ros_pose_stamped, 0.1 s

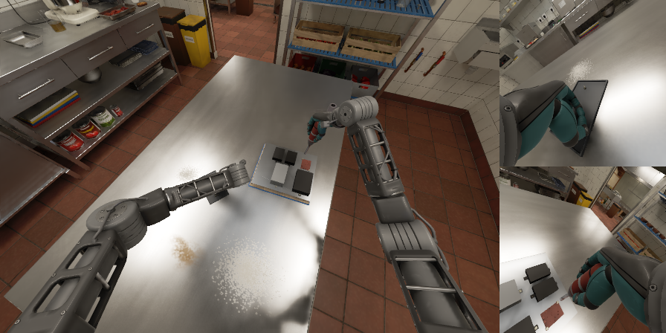R 695 -262 963, -4 1 -100, 98 20 -4, 27, tips 16 24 124, 24 65 125, 7 67 125, -10 44 56. L 549 144 759, 0 1 -100, -20 -98 -1, 0, tips 17 -39 106, 19 -52 108, 7 -44 67, -10 -40 60. Base. Head 0 58. Camera 228 0 1477, 52 0 -85, 0 -100 0
right_pose: {position: {x: 0.6948, y: -0.2617, z: 0.9628}, orientation: {x: -0.633, y: -0.774, z: 0.009, w: 0.020}}
right_gripper: {position: 0.0272}
right_thumb: {thumb_x: 0.0158, thumb_y: 0.0238, thumb_z: 0.1240}
right_index: {index_x: 0.0243, index_y: 0.0654, index_z: 0.1250}
right_middle: {middle_x: 0.0067, middle_y: 0.0665, middle_z: 0.1252}
right_ring: {ring_x: -0.0102, ring_y: 0.0436, ring_z: 0.0558}
left_pose: {position: {x: 0.5489, y: 0.1441, z: 0.7593}, orientation: {x: -0.995, y: 0.102, z: 0.000, w: 0.007}}
left_gripper: {position: 0.0000}
left_thumb: {thumb_x: 0.0172, thumb_y: -0.0391, thumb_z: 0.1063}
left_index: {index_x: 0.0192, index_y: -0.0516, index_z: 0.1080}
left_middle: {middle_x: 0.0066, middle_y: -0.0438, middle_z: 0.0673}
left_ring: {ring_x: -0.0097, ring_y: -0.0401, ring_z: 0.0595}
base: {forward: 0.0000, left: 0.0000, turn_left: 0.000}
head: {pan: 0.001, tilt: 1.019}

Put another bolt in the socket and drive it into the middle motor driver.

right_pose: {position: {x: 0.6951, y: -0.2618, z: 0.9640}, orientation: {x: -0.633, y: -0.774, z: 0.009, w: 0.020}}
right_gripper: {position: 0.0119}
right_thumb: {thumb_x: 0.0180, thumb_y: 0.0548, thumb_z: 0.1130}
right_index: {index_x: 0.0223, index_y: 0.0515, index_z: 0.1203}
right_middle: {middle_x: 0.0063, middle_y: 0.0524, middle_z: 0.1201}
left_pose: {position: {x: 0.5490, y: 0.1441, z: 0.7597}, orientation: {x: -0.995, y: 0.102, z: -0.001, w: 0.007}}
left_thumb: {thumb_x: 0.0187, thumb_y: -0.0451, thumb_z: 0.1033}
left_index: {index_x: 0.0199, index_y: -0.0462, index_z: 0.1045}
left_middle: {middle_x: 0.0066, middle_y: -0.0438, middle_z: 0.0642}
left_ring: {ring_x: -0.0097, ring_y: -0.0406, ring_z: 0.0584}
head: {pan: 0.001, tilt: 1.020}
